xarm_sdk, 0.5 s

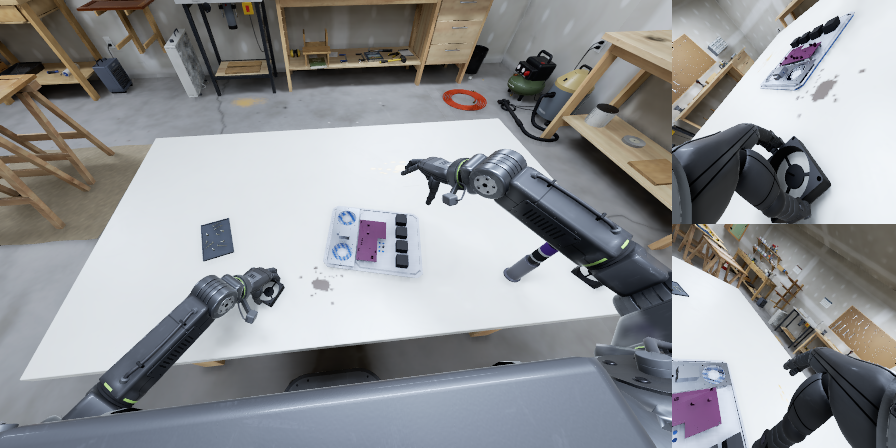R 542 -261 1007, 23 11 -97, 87 41 26, 81, tips 12 -10 103, 20 90 104, 5 90 105, -8 34 55, -18 33 50. L 396 162 779, 0 0 -100, -83 56 0, 64, tips 13 -2 105, 20 -79 106, 5 -79 105, -8 -36 47, -18 -35 43. Base. Head -6 54. Camera 125 -8 1450, 58 -6 -81, -10 -99 0
right.set_servo_cartesian([541.7, -260.7, 1006.8, 164.9, -0.1, 115.1])
right.set_gripper_position(850)
right.move_thumb(12.2, -9.9, 103.0)
right.move_index(19.8, 89.6, 104.1)
right.move_middle(5.5, 89.6, 105.3)
right.move_ring(-8.2, 34.1, 55.4)
right.move_little(-17.7, 32.8, 49.7)
left.set_servo_cartesian([395.8, 161.7, 778.5, 179.8, -0.2, -124.3])
left.set_gripper_position(673)
left.move_thumb(12.6, -2.5, 104.6)
left.move_index(19.8, -79.1, 105.8)
left.move_middle(5.2, -78.6, 105.4)
left.move_ring(-8.2, -35.6, 47.3)
left.move_little(-17.9, -35.1, 42.9)
base.move(0.0, 0.0, 0.0)
head.move(-5.9, 54.0)

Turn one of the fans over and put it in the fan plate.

right.set_servo_cartesian([533.9, -248.9, 1011.1, 166.4, -8.4, 112.5])
right.move_thumb(13.2, -10.0, 103.0)
right.move_index(19.9, 88.3, 104.7)
right.move_middle(5.5, 87.8, 105.4)
right.move_ring(-8.1, 34.1, 54.9)
right.move_little(-17.7, 32.7, 49.1)
left.set_servo_cartesian([395.5, 161.3, 815.3, 179.8, -0.2, -124.3])
left.set_gripper_position(517)
left.move_thumb(12.6, -12.5, 104.8)
left.move_index(19.1, -74.9, 105.8)
left.move_middle(5.2, -71.9, 105.3)
left.move_ring(-8.2, -35.0, 47.0)
left.move_little(-17.7, -34.9, 43.0)
base.move(-0.1, 0.0, 0.0)
